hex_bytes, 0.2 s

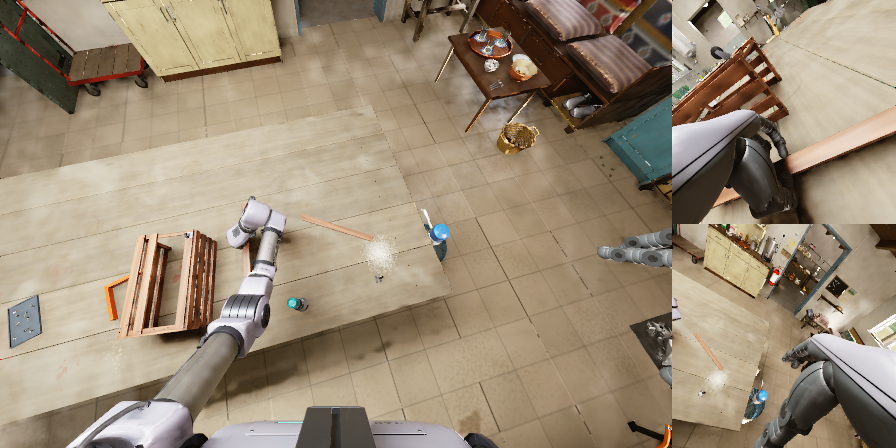R 313 239 2, 0 100 1, 0 -1 100, 96, tips 15 -12 123, 26 105 124, 5 106 125, -16 106 122, -40 102 103. L -358 845 265, 0 100 0, 93 0 36, 9, tips 15 -28 109, 22 -60 110, 5 -44 64, -12 -42 57, -28 -40 52. Base. Head 0 69. Camera 869, 0 93 36, 100 0 0

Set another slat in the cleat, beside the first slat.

80080080080080080000080080080080080080080080080080080080080080080080580679D800800800FFF8008008008008008008007F57F3800800800800800800800800800800800
